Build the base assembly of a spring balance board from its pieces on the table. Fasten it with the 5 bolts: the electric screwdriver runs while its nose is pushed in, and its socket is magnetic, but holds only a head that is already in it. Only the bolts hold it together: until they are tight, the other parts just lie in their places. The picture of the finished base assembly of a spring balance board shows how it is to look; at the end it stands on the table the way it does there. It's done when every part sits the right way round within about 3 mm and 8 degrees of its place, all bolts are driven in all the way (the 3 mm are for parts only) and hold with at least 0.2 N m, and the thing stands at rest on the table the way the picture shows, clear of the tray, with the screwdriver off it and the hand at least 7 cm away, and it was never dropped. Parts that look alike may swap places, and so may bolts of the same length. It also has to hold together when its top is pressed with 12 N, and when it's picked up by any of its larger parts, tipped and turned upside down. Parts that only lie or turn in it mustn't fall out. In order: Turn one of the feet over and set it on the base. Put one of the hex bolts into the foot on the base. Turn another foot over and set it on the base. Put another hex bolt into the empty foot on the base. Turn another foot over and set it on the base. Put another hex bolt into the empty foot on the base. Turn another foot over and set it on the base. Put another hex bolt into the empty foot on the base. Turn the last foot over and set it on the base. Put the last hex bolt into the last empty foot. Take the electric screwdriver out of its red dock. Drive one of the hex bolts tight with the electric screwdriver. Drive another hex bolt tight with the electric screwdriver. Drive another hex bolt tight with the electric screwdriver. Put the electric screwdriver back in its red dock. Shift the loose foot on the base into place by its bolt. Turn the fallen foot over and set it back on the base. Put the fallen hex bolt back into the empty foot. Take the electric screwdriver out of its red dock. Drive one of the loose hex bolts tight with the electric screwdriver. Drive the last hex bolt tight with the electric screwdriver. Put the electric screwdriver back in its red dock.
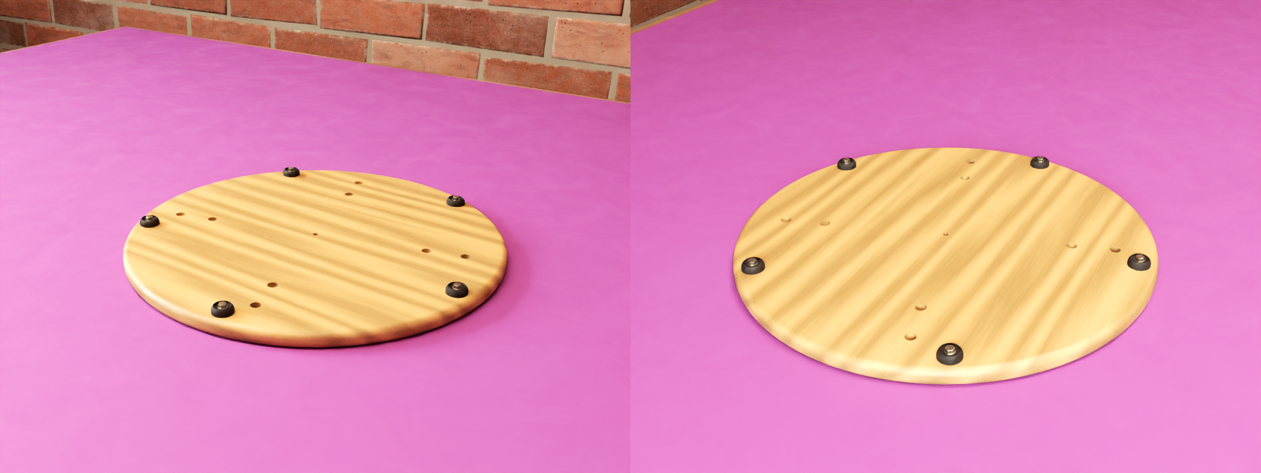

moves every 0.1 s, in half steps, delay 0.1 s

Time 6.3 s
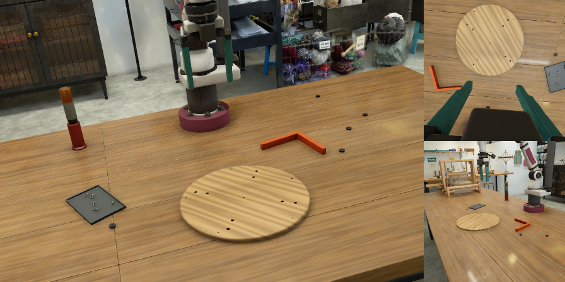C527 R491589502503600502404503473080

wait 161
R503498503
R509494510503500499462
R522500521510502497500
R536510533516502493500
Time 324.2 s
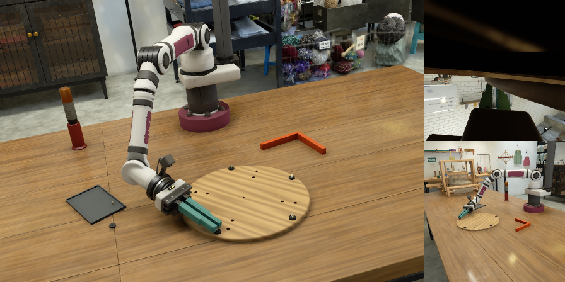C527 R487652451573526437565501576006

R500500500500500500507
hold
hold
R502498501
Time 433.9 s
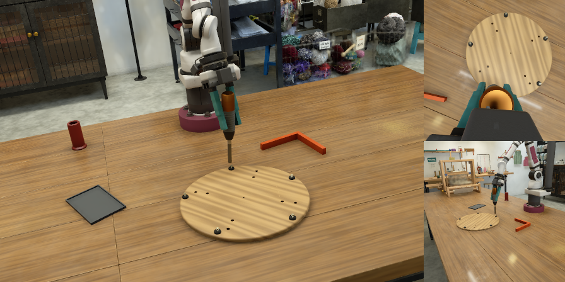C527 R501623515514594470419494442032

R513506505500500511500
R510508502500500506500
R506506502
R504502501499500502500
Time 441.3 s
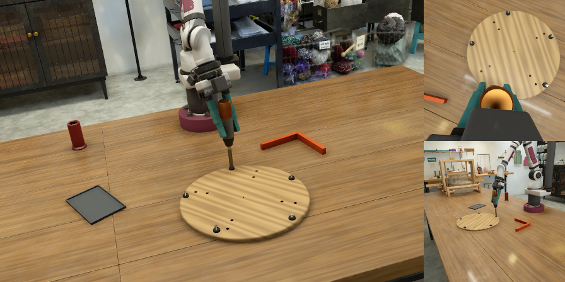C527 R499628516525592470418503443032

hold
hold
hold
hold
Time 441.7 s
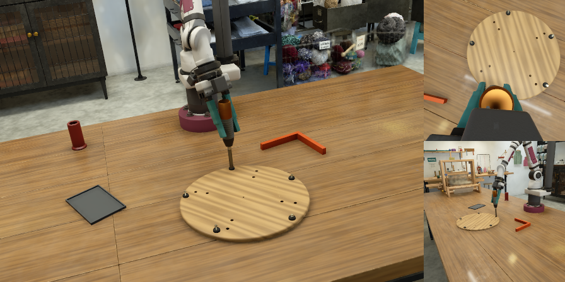C527 R499628516525592470418503443032

hold
hold
hold
hold
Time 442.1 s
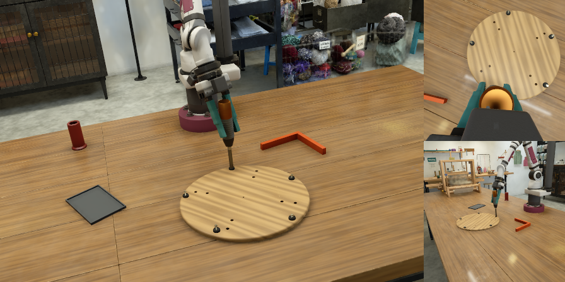C527 R499628516525592470419503442032

R497508501
hold
hold
hold
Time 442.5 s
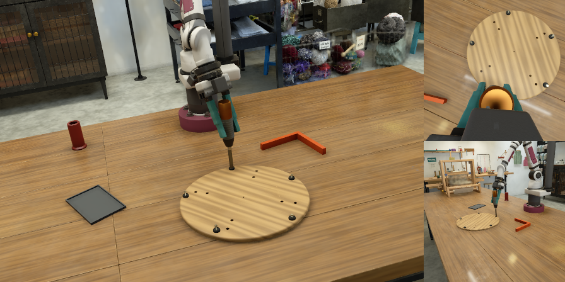C527 R499628516525592470418503443032

hold
hold
hold
hold
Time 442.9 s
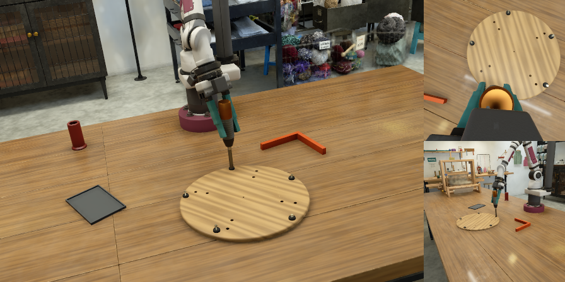C527 R499628516525592470418503443032

hold
hold
hold
hold
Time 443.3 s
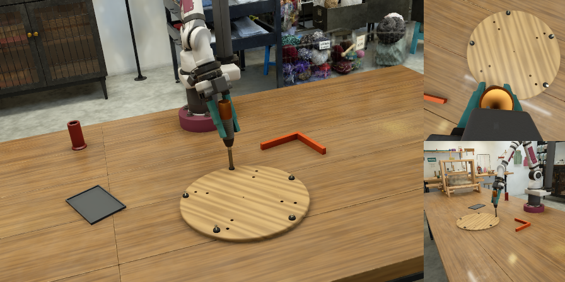C527 R499628516525592470418503443032

hold
hold
hold
hold
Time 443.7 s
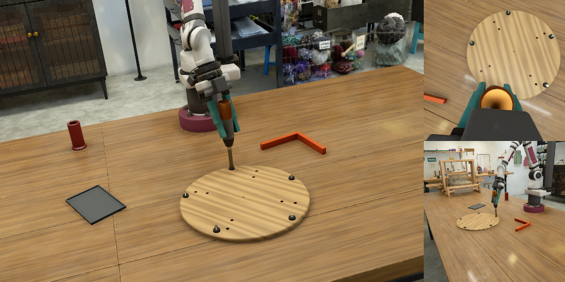C527 R499628516525592470418503443032

hold
hold
hold
hold
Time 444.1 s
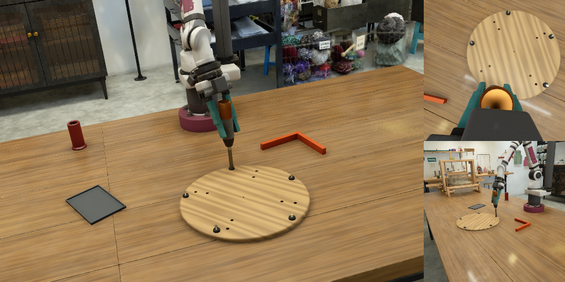C527 R499628516525592470418503443032

hold
hold
hold
hold
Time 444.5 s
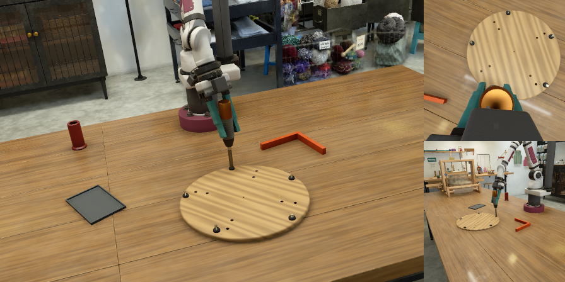C527 R499628516525592470418503443032

hold
hold
hold
hold
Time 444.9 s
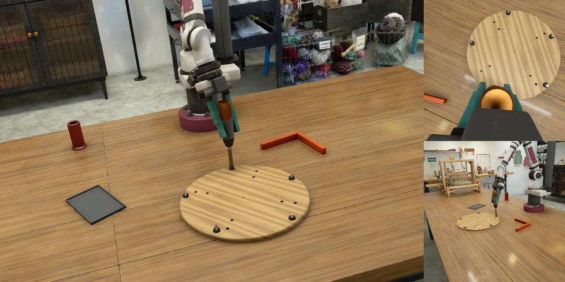C527 R499628516525592470418503443032

hold
hold
hold
hold
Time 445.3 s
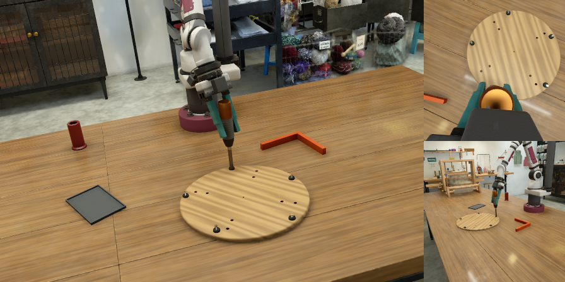C527 R499628516525592470418503443032

hold
hold
hold
hold
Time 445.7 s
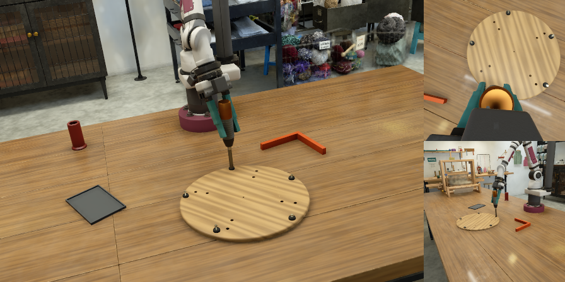C527 R499628516525592470418503443032

hold
hold
hold
hold
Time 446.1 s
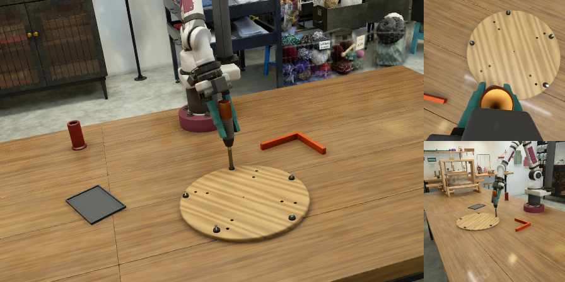C527 R499628516525592470418503443032

hold
hold
hold
hold
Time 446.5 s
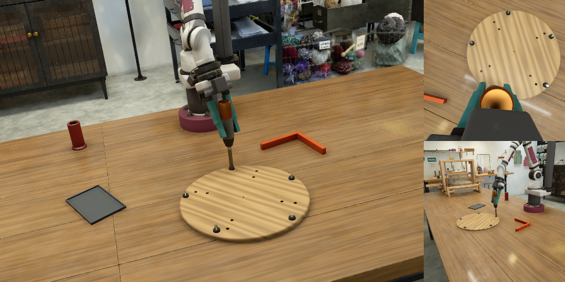C527 R499628516525592470418503443032

hold
hold
hold
hold
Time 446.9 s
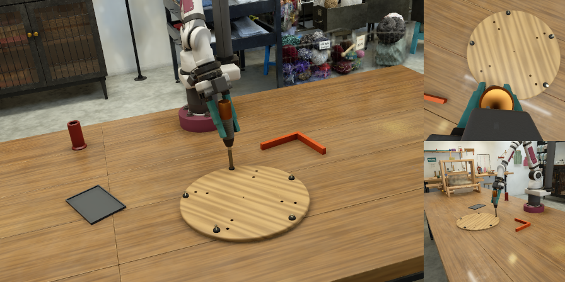C527 R499628516525592470418503443032

hold
hold
hold
hold
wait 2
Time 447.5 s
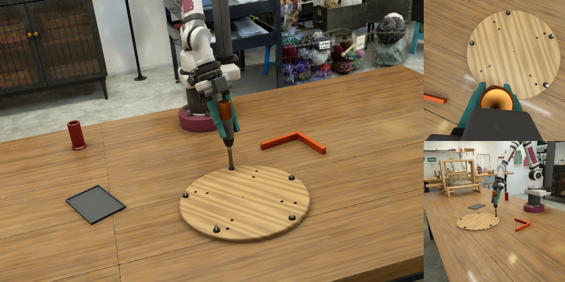C527 R499628516525592470418503443032

hold
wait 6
R499504502
R503498499
R501496496502500501500
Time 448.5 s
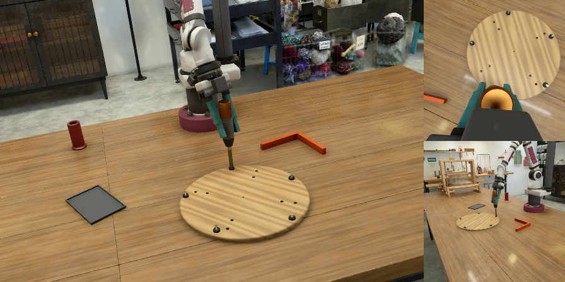C527 R499628516525592470418503443032

R497498492507500494500
R489500489509500487500
R485498488509500482500
R482498487510502480500
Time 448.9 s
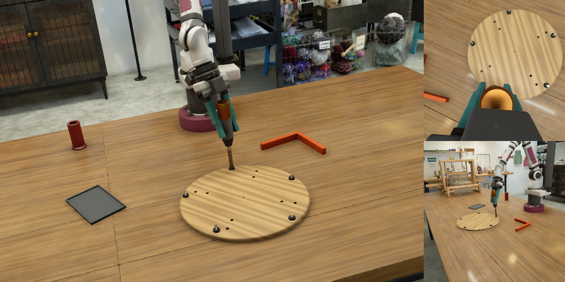C527 R498627515529592475419510442032

R480498486512502479500
R478500485512502479500
R480502486510502480500
R484502485509500482500
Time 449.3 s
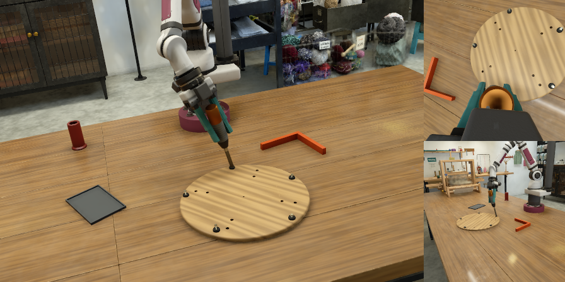C527 R494628512543589484422529445032

R485502488506502485500
R488500491504502491500
R494494493
R501490498
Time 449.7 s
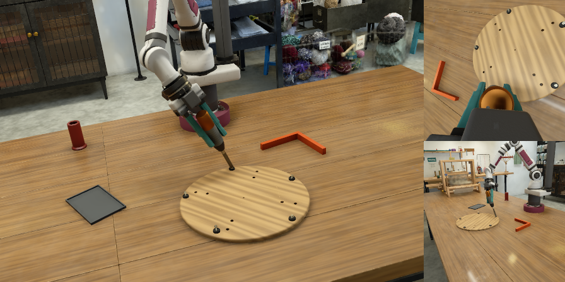C527 R491628509553584489425540447032

R507486498
R517484496500496504500
R534486490500494511500
R551486483496492516500
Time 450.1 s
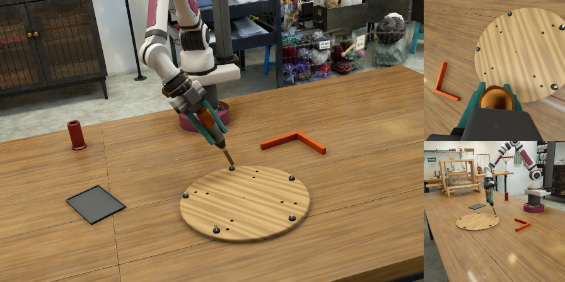C527 R492626509552585490425540446032

R571484478492492516500
R582480471489492517500
R587478469485492518500
R585478468481492516500
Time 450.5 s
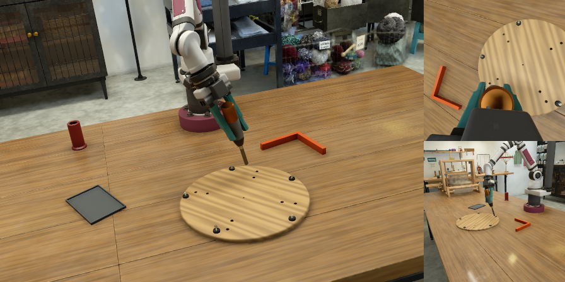C527 R507623504541591489424527441032

R580484471481492516500
R571490476482492512500
R558496482484492509500
R543500489488494504500
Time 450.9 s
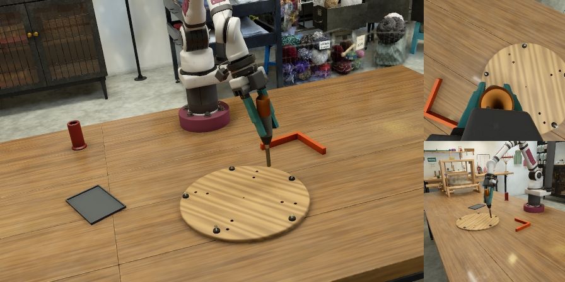C527 R524620498530593479426509434032

R527506496493496502500
R514508497496498500500
hold
R500500500
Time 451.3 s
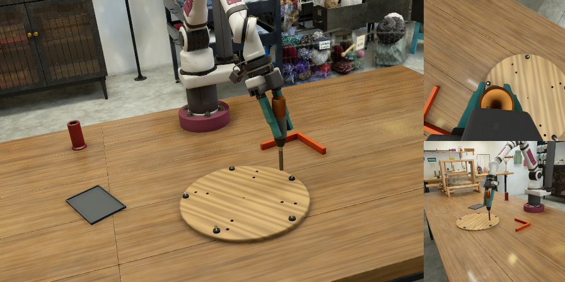C527 R530622497529592474428503431032

hold
hold
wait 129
R502498501499500502500
R507500503498500506500
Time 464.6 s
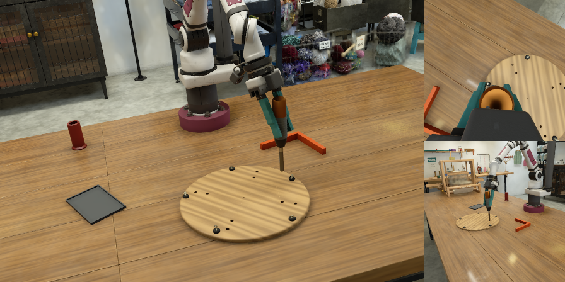C527 R531622497529592474428503431032

R517500506496500509500
R527502508495500513500
R531504508492500514500
R532506506491500512500
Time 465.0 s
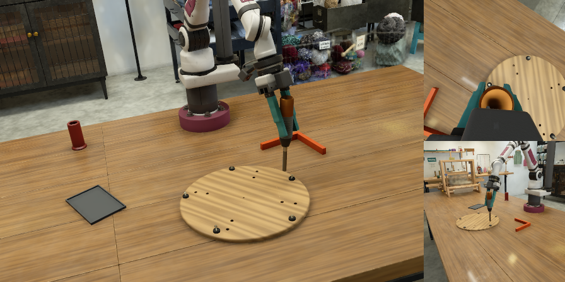C527 R535623498521593471428495431032

R528508506492500510500
R521506506495500507500
R514506503497500503500
R506504500
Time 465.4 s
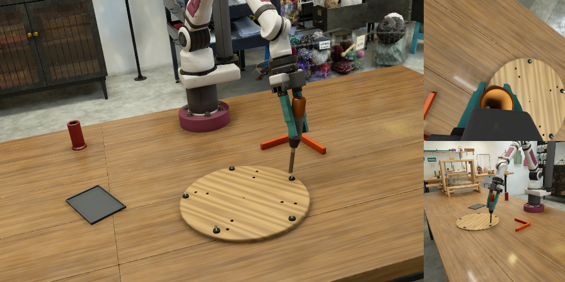C527 R540625499515593466428487432032

R504502501499500502500
hold
hold
hold
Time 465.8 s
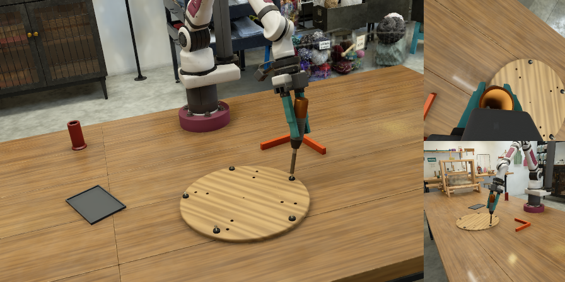C527 R541625499514593466428486432032

hold
R500500500
hold
R500504500
R499506502
R499508502
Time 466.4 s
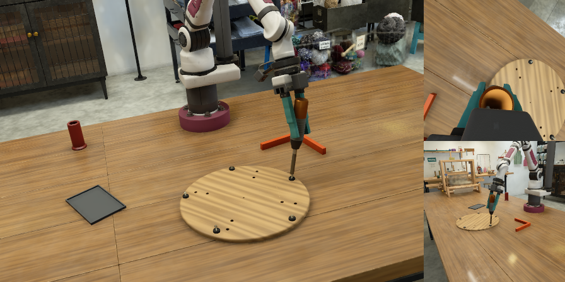C527 R541626499514593466428486432032

R500510500
hold
R500506500501500498500
R497506501
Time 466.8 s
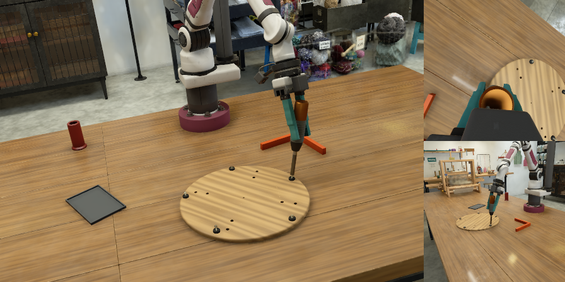C527 R541627499514593466428486432032

R497508501503500499500
R499508502503500497500
hold
hold
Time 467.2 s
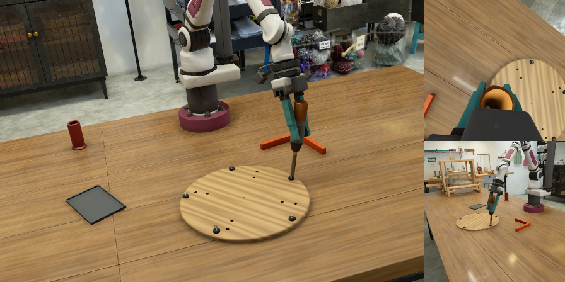C527 R541627499515593466428487432032

R499506502503500499500
R499508502
R500510504505502498500
hold
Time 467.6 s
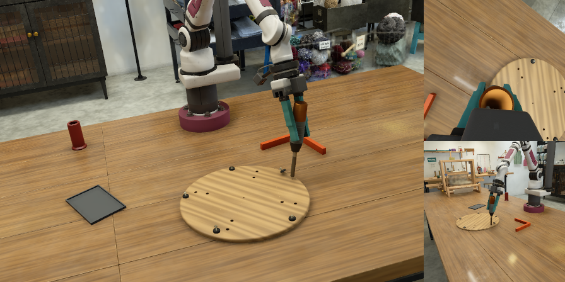C527 R541628500516593467428488432032

R500502500
R498504499
R498504499
R500504500
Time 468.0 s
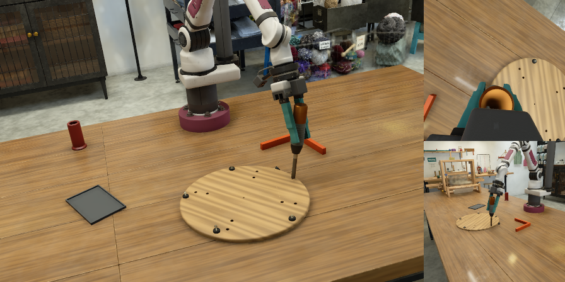C527 R541629499516593467428489432032

hold
hold
hold
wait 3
R498504499
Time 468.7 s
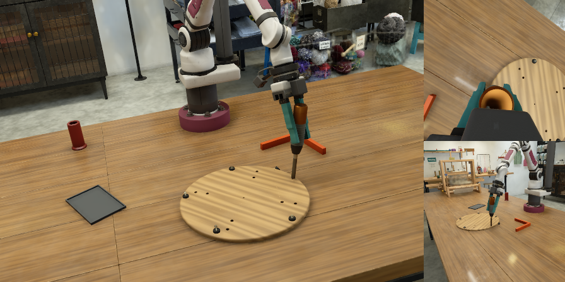C527 R541629499516593467427489432032

R494506498502500494500
R489506496504500491500
R485504494505500491500
R485504494505500491500
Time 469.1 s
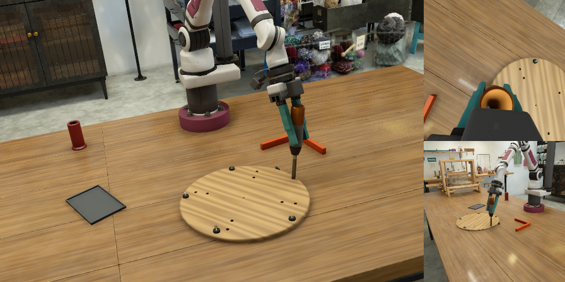C527 R540629499521593469427494432032

R485506494505498491500
R485508494505498491500
R489508496504500495500
R493508497
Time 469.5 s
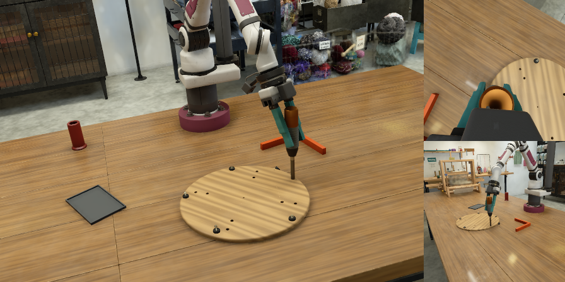C527 R537629497529592473428502431032

R496508500500500500500
hold
R497510503
hold
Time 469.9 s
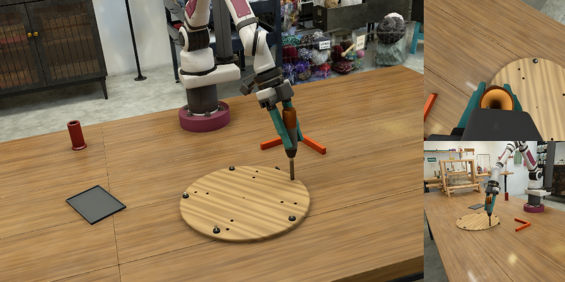C527 R536629497529592473428503431032

hold
hold
hold
hold
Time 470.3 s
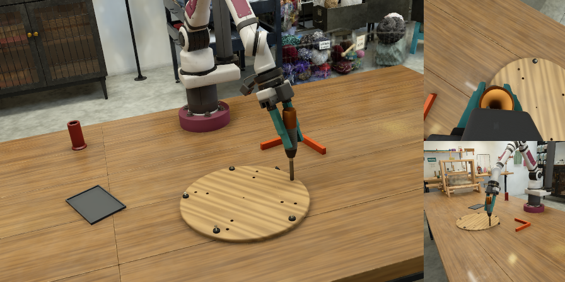C527 R536629497528592472428501431032

hold
R503508503503502497500
hold
hold
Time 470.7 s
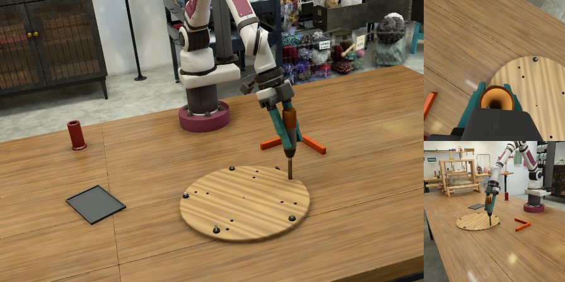C527 R536629497528592473427502431032

hold
hold
hold
hold
